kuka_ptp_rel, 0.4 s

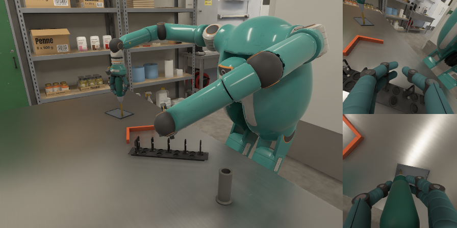R joints 68 90 -62 89 -84 78 -105, 467 -482 905, 2 0 -100, 52 -85 1, 26, tips 0 -22 145, 12 20 146, -12 22 146. L joints 93 37 -105 64 -9 69 168, 438 -8 864, -53 -71 -47, -85 48 23, 8, tips 0 13 146, 12 -12 147, -12 -13 147. Torso joints 463. Base. Camera 889 732 1259, -48 -80 -36, -85 52 -2

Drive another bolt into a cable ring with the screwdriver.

R: PTP_REL {A1 -8.24, A2 -1.45, A3 12.90, A4 0.33, A5 -3.41, A6 4.37, A7 0.49}
R: GRIP(11.0)
L: PTP_REL {A1 1.00, A2 0.85, A3 0.09, A4 1.34, A5 -0.12, A6 -0.59, A7 0.38}
L: GRIP(8.5)
SET_torso({t1 -3.0})
